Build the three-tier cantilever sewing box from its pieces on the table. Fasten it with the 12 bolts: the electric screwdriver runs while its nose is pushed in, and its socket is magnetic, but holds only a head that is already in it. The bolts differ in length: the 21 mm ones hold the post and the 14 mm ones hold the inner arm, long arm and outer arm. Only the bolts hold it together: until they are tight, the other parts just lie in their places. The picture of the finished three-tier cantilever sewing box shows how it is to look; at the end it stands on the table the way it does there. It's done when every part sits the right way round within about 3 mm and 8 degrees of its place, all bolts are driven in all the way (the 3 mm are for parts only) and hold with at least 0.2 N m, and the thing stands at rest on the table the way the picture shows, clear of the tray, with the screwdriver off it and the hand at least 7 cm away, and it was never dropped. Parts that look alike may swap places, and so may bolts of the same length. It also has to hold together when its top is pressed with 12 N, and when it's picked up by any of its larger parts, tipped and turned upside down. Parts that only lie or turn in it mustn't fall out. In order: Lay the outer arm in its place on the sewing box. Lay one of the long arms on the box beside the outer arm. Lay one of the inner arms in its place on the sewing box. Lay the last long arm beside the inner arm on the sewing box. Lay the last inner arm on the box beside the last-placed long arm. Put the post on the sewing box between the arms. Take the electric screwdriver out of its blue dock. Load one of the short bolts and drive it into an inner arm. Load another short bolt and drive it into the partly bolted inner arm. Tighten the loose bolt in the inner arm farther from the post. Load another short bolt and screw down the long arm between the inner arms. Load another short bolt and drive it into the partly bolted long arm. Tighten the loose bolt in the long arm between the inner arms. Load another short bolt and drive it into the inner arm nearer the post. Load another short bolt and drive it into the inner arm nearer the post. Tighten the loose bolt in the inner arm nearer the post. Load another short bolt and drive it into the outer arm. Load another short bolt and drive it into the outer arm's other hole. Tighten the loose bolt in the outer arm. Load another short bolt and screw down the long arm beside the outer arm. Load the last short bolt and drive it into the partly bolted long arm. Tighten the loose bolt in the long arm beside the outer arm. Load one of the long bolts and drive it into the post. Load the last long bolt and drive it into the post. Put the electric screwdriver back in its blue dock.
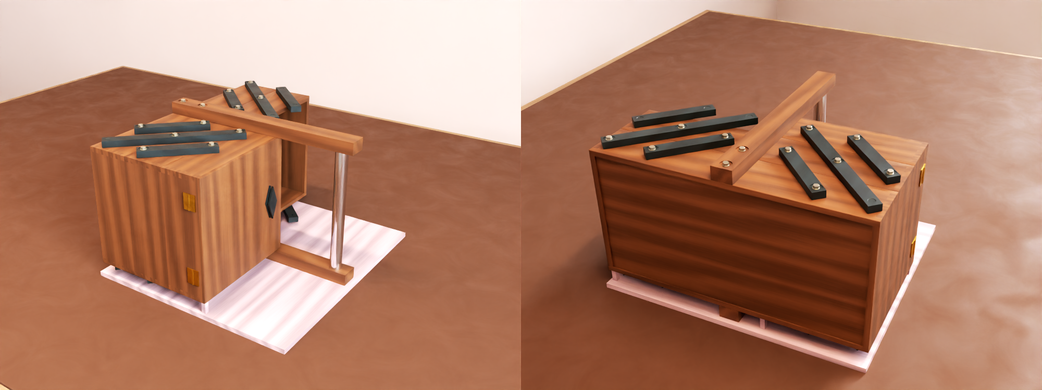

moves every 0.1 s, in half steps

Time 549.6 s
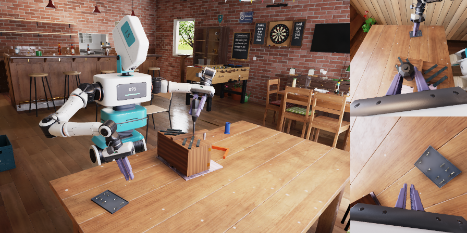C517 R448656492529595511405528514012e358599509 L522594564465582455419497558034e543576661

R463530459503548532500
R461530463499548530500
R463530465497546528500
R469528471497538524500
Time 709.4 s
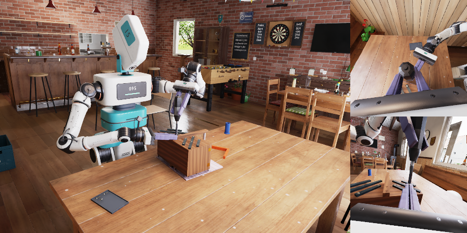C517 R505618538595516526526500404002e366627527 L497586536465582455419497558034e537573630

L500510500
hold
L500508502
R500492502 L500506502
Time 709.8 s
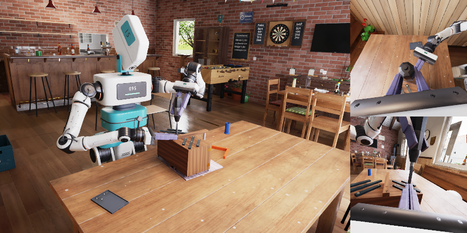C517 R505618538595516526526500404001e366627527 L497586536465582455419497558034e537573629

L500504502
L500500500
L498498500
L498498500
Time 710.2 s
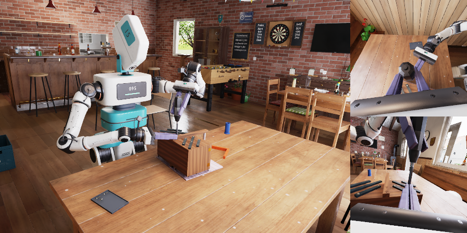C517 R505617538595515526526500403002e366628527 L497586536465582455419497558034e537572629

hold
hold
hold
hold
Le504492508
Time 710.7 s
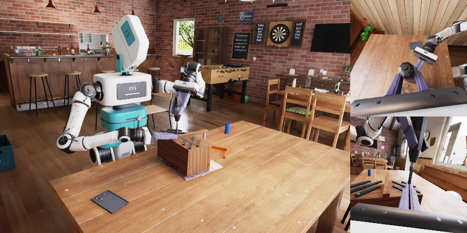C517 R505617538595515526526500404002e366628527 L497586536465583456419497558034e537572629

hold
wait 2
L500500500
hold
hold
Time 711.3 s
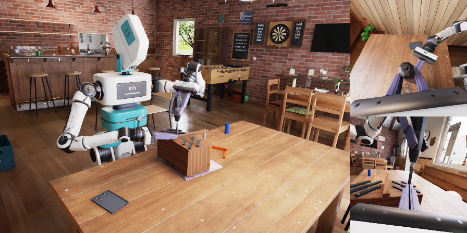C517 R505617538595515526526500404002e366627527 L497586536465583455419497558034e538571630

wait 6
R500498500500500500514
R500498500500500500510
hold
hold
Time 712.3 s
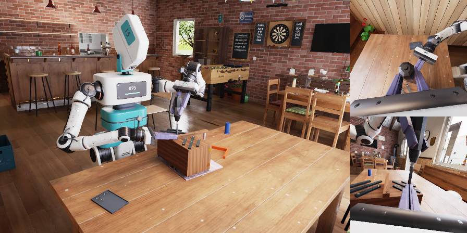C517 R505617538595515526526500404008e366627527 L497586536465583455419497558034e538571630

hold
hold
hold
R496504500
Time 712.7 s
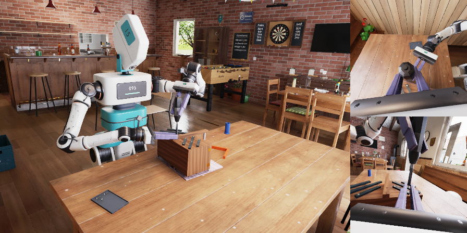C517 R505617538595515526526500404012e366627527 L497586536465583456419497558034e538571630

R492502498
R478498493 L500494502
R462496487500500500503 L500492502
R445500479496500504500 L496490508500502500500
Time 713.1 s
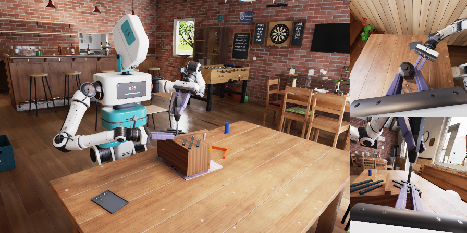C517 R499617536595515526526500403012e362626527 L497585537465583456419497558034e538571630

R431510470490500510500 L490488518500506500500
R427522458481498520500 L481488538500512500500
R427536450475496527495 L470492559500518498500
R431544444469496533500 L464498577502522498500
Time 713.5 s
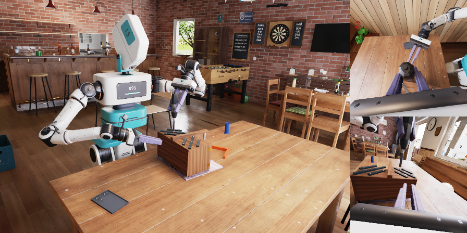C517 R483623526591534523528490405011e348616523 L492584547462583459425498566034e539571634

R433552444467496537500 L462502587502526500500
R434554442467494539500 L460506593502528500500
R432554440467492541500 L457506595502530500500
R430550438467490541500 L453508595502530500500
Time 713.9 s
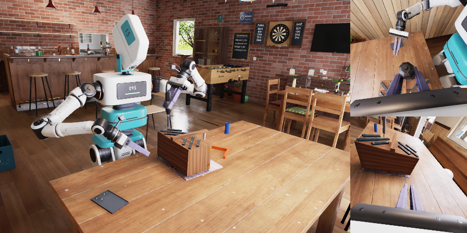C517 R469634513575564515538475411009e342605518 L483585568455583468441498580034e542574643

R430548436469488541500 L453510595502528502500
R428548438471486543500 L460514587502526502500
R426546440473486543500 L466520573500522502500
R424546440473484543500 L475526551500516502500
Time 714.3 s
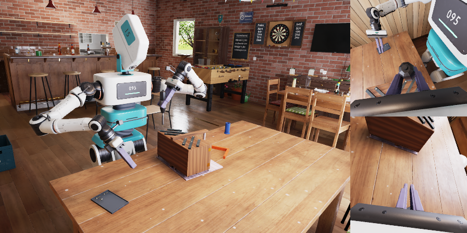C517 R453644500550586505556472422009e343599515 L475589585449583476455498589034e543577653

R426548442475482543500 L485528530502510502500
R428546440477482543500 L494526514502506502500
R426544438479482545500 L498520504
R426542438481482546500 L500510502
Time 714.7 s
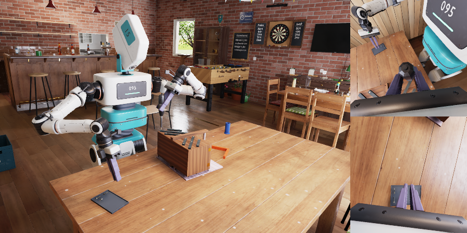C517 R437655487520598494574481435009e348597512 L473595588448582479459497591034e543581657

R428542440483482546500 L500504502
R433538446485484542500 L500500500
R447534457489486534500
R463528469493490524500
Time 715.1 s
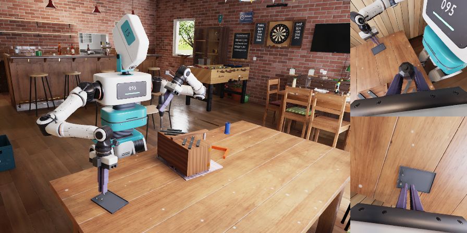C517 R424663476493599486584498445009e354597510 L473595588448583479458497591034e543581658

R478520483496494514500
R490512494
hold
hold
R500500500
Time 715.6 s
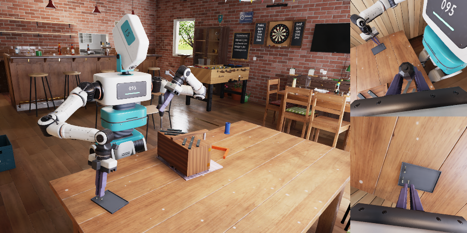C517 R422665474490598484585500447009e355597510 L473595588448583479458497591034e543581658

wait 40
R500502500
R498510500504504496500 L500500500
R496518500510508492500 L500504500
R494524500514512488500 L500508500
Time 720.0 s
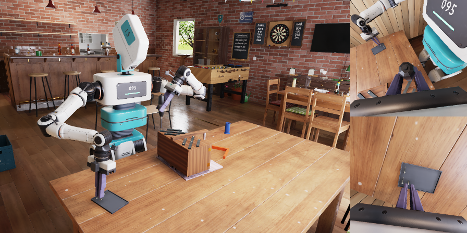C517 R421667474492599488583500445009e355598510 L473596588448583479459497591034e543581658

R496526500514512486500 L500506500
R496524500510508490500 L500506500
R498518498504504496500
R500510500
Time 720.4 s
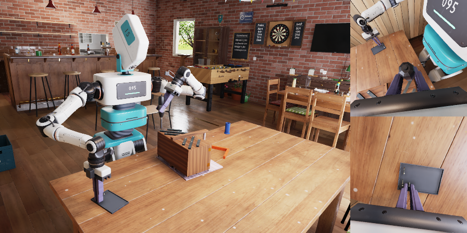C517 R420672474498600496579499439009e353599511 L473596588448583479458497591034e543582658

R500506500
hold
R500502498
R500504498
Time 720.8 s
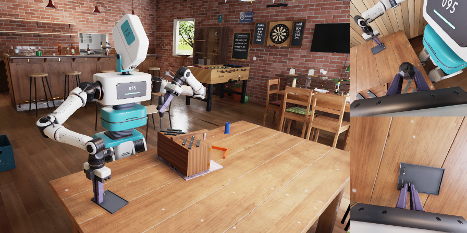C517 R420673474498600496579499439009e353599511 L473596588448582479458497591034e543582658

R500504500500500500503
R500504500500500500503
R500504500500500500503
R500504500500500500495
L500504500
hold
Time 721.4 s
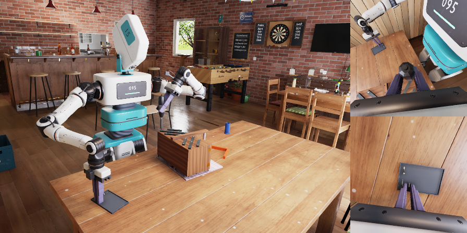C517 R420673474498600496579499439012e353599511 L473596588448582479458497591034e543582658

hold
hold
hold
hold
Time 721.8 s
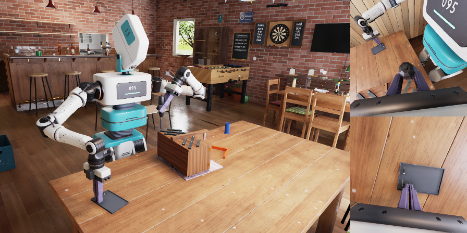C517 R420673474498600496579499439004e353599511 L473596588448582479458497591034e543582658

R500504500500500500495
hold
hold
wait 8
Re498490496 Le502482512
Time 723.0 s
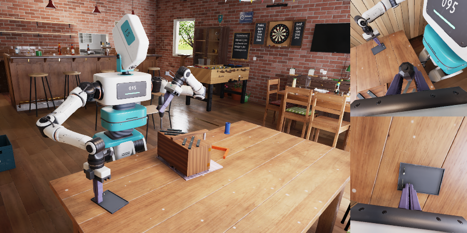C517 R420673474498600496579499439002e353599511 L473596588448582479458497591034e543582658

hold
L500500500
L500496500
L500494500
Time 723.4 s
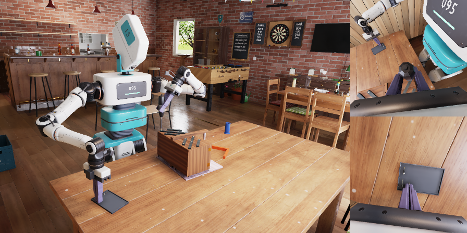C517 R420673474498600496579499439002e353598511 L473596589448583479458497591034e543579660

L498490500
L498490500
hold
hold
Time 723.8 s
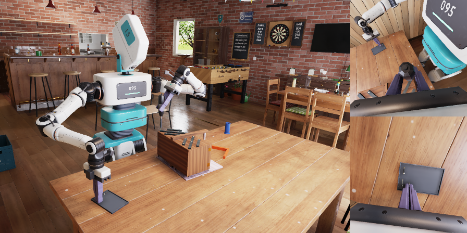C517 R420673474498600496579499439002e353598511 L473595589448583479459497591034e543579659

hold
hold
hold
hold
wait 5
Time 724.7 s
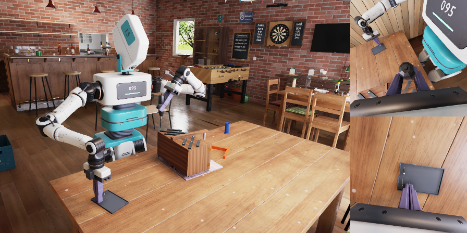C517 R420673474498600496579499439002e353598511 L473595589448583479458497591034e543579659

hold
hold
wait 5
L502500498
L502502498
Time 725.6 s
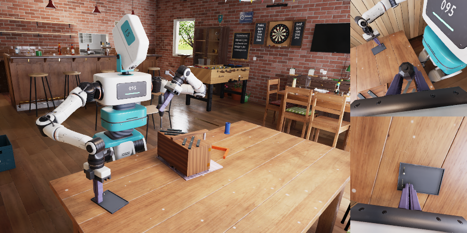C517 R420673474498600496579499439002e353598511 L473595588448583479458497591034e543579659

L502506500
L502508500
L502506498
L500504498
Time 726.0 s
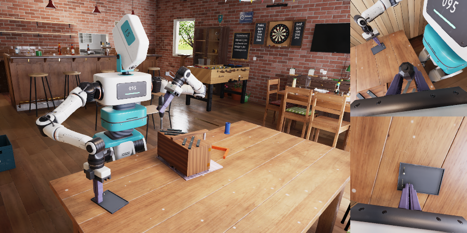C517 R420673474498600496579499439002e353598511 L473597588448583479458497591034e543580660

L500502500
hold
L500498500
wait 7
R498500500
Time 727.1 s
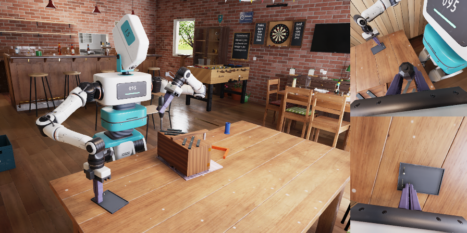C517 R420673474498600496579499439002e353598511 L473597588448583479458497591034e543580660

R498492500 L500500500
R502476502500502500500 L500502500
R506458504502502496500 L500506500
R518452514504504490500 L500508500
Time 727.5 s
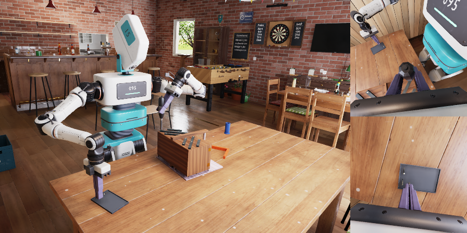C517 R421667475501600496579497438002e352596510 L473598588448583479458497591034e543580660

R533452527506508484500 L500508500
R549458537509510478500 L500510500
R559462544511512472500 L500510500
R563466548513514468500 L500510500
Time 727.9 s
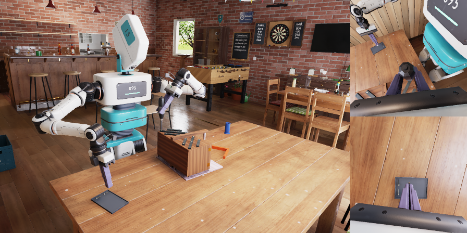C517 R432658483518598502572488431002e349595511 L473599588448583479458497591034e543580661

R563468550513514468500
R565468550513514468500
R565466550515514468500 L498508500
R563464550517512468500
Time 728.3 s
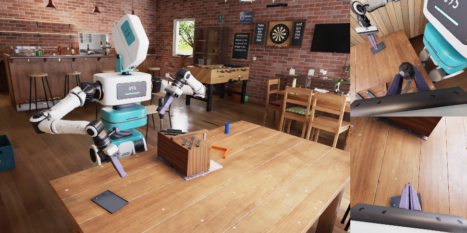C517 R446650494541591509560480422002e345596513 L473599588448583479458497591034e543581661

R563464548517512468500
R563464548517512470500 L500510502
R563464550517512470500
R563462548519510468500
